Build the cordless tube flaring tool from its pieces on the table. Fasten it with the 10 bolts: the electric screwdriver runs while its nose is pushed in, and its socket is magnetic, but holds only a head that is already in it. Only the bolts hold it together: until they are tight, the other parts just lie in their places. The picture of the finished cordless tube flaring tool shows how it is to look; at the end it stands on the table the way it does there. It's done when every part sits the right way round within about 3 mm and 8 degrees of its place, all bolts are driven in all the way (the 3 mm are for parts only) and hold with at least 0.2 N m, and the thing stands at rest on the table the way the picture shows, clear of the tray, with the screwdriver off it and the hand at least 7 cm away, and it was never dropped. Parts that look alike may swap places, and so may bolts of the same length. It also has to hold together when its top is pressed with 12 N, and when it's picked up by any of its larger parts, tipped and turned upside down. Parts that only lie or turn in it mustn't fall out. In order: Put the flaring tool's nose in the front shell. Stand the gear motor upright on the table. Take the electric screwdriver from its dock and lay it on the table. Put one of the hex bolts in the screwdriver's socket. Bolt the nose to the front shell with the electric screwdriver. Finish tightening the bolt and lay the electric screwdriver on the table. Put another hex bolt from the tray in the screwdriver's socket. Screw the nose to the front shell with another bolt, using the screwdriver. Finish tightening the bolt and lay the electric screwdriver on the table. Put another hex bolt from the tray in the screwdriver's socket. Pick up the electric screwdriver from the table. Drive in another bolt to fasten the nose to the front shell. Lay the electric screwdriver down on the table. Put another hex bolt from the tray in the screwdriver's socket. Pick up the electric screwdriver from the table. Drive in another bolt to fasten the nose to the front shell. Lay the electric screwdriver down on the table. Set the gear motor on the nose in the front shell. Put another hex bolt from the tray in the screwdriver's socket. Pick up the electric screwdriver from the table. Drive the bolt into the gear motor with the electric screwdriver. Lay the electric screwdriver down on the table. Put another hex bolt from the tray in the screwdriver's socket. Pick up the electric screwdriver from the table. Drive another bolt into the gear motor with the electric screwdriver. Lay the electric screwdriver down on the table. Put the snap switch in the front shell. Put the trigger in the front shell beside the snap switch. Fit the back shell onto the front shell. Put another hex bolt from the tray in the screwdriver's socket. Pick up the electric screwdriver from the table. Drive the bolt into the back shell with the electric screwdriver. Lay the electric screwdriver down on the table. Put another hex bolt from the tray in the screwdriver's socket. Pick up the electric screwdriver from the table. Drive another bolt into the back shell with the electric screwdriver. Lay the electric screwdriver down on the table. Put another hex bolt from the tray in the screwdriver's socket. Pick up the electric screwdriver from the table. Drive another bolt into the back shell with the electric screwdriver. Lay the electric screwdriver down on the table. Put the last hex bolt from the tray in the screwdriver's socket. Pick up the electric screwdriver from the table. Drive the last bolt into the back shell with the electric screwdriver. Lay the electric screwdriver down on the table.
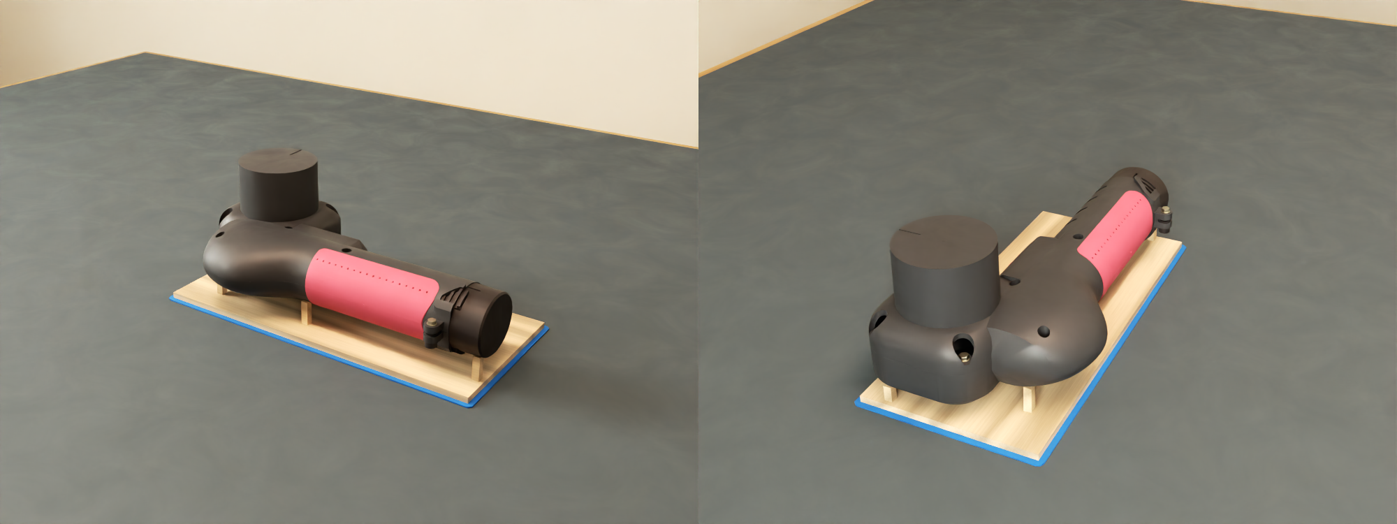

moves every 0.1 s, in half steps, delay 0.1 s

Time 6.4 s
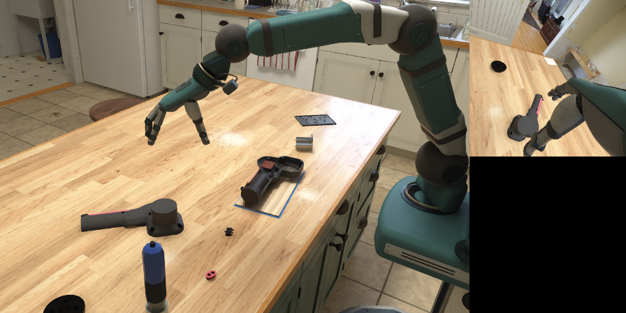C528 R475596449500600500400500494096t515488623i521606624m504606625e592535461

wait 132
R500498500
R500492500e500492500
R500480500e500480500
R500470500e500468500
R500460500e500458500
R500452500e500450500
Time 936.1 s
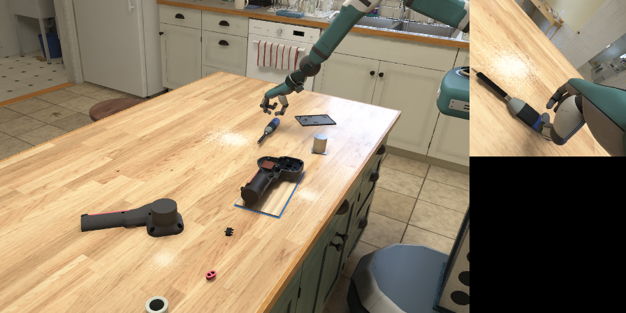C528 R544646611500600500408500538004t517533607i518561608m507544574e621523583

Ri500501502m500500501
Rt501494507i499509510m499500509
Rt501482516i499523517m498511532
Rt501467517i502537514m498535546
Rt499464510i505534505m498556540
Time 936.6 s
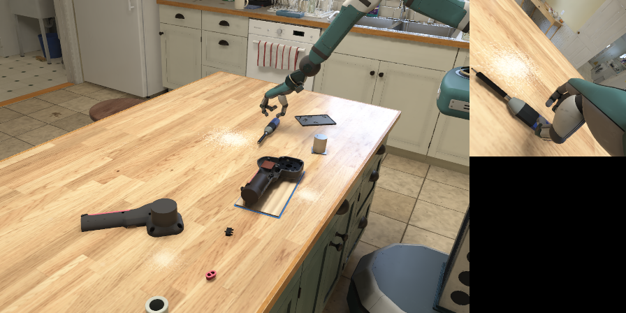C528 R544646611500600500408500539025t518522618i517578623m505547596e621523583

Rt498473501i506520499m501547519
Rt497486498i505508498m502531504
Rm502514499
Rm501507500
hold
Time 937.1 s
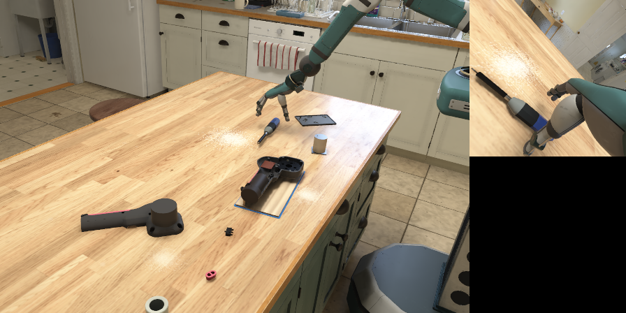C528 R544646611500600500408500539096t515489623i524606624m506605625e621523583

Rt500499500
hold
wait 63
R498504498t500513501i500484501m500488500
R497514492
R497526488t500512501i500487501m500489500
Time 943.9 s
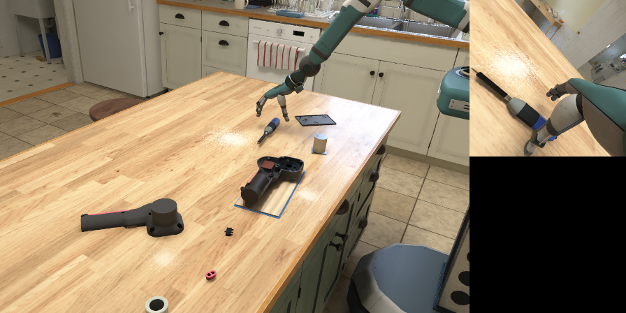C528 R543647610500600500408500538084t515495624i524593625m506597626e620524583

R495538486498500500500t500508501i500495500m500488500
R497540490i500495500m500488500
R498534496t500503498m500495500
R500524500t500506499i500496500m500496500
R500514500t500505500i500496500m500496499
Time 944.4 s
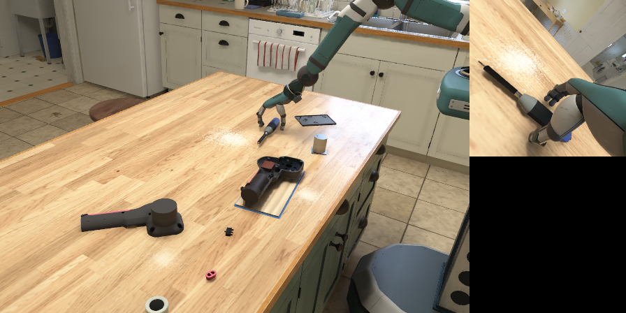C528 R543656608500600499408501538064t515506625i524585625m506585626e617530583

R500508500t500516499i499489499m500489498
Rt501527497i499485499m500485497
Rt500499500i500502500m500503501
Rt500499501i501497501m500498502
Rt499495501i501497501m500498502
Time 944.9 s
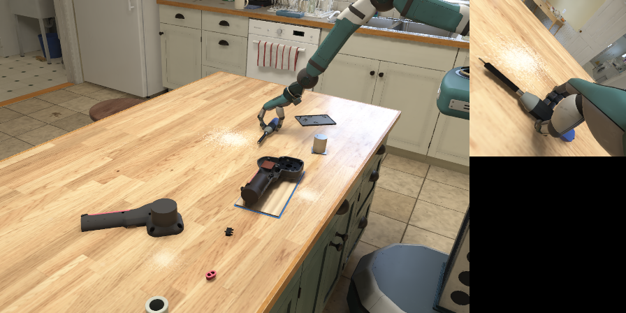C528 R543657608500600499408500538041t516521624i523577625m506577625e617531583

Rt500499500i500495500m500495500
Ri500494500m500494500
Ri500494500m500494500
Ri500494500
Ri500498500
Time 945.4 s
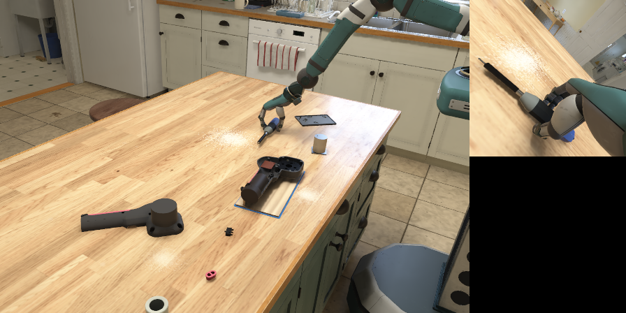C528 R543657608500600499408500538037t515517625i524569626m506569626e617531583

Rt500509499i499496499m500497499
Rt501520496i499491497m500492496
Rt502529492i498486495m500487494
Rt502527491i498485495m500487494
Rt503528491i498483495m499485495
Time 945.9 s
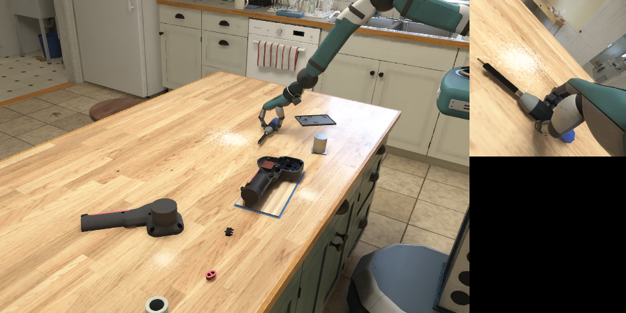C528 R543657608500600499408500538027t515525624i524566625m507567624e617531583

hold
hold
hold
hold
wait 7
R505486494
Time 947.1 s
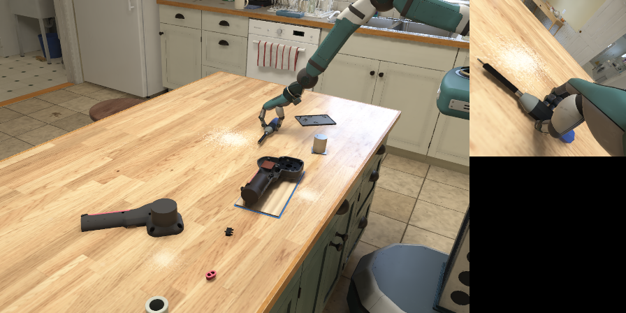C528 R543657608500600499408500538026t515525624i524566625m506566625e617531583

R509464489500498500500
R500436482506488501500
R488418475514476497500
R471420467520464496500
R457436460527456494500
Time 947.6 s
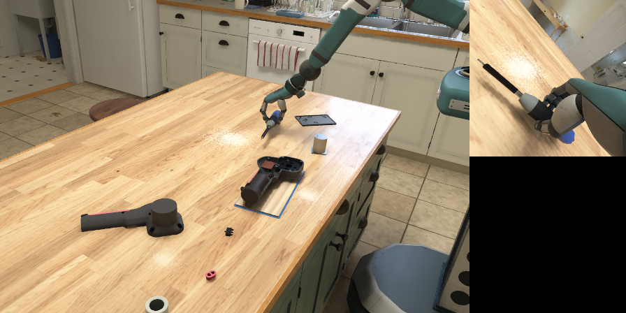C528 R542644604500600506404499527026t516524624i524565625m506566625e620520578

R454448452528452497500
R455452444530452499500
R466452433530452503500
R475454423530452505500t502529490
R479454416529452509500
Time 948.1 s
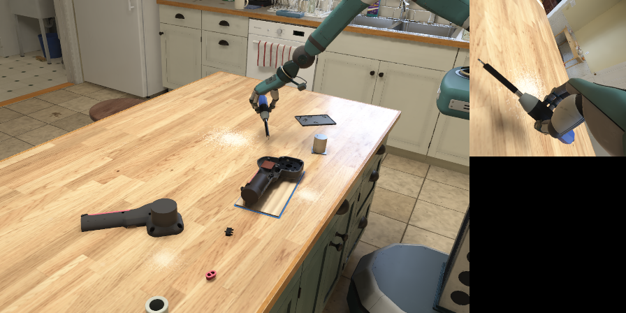C528 R532632593496596528401499489026t516524624i524565625m506565625e620516571

R482454410531454511500
R490454407531454513500
R498448405531456517500
R510448407530458521500
R520450407530460523500
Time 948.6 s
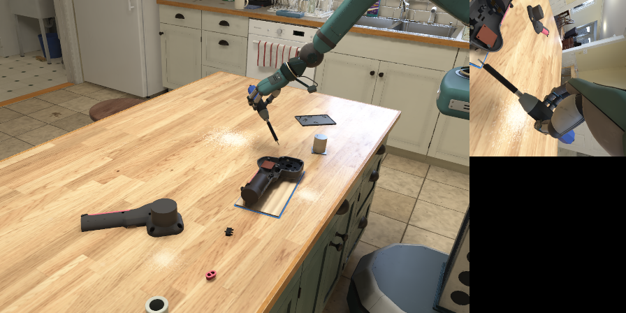C528 R527620572470583547414498449026t516524624i524565625m506565625e623507559

R532458409530462525500
R542464411530464529500
R552466414529466533500
R555466419529468537500
R563470423529470539500
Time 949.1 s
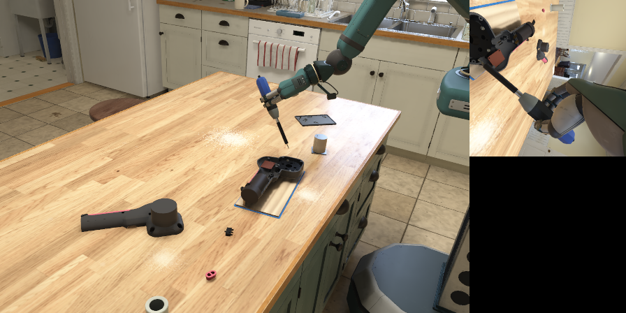C528 R534608549436557551437498423026t516524624i524565625m506565625e630499549

R568474432526474543500
R574482438526476545500
R577492445524480546500
R568508454519484540500
R551526464512488527500
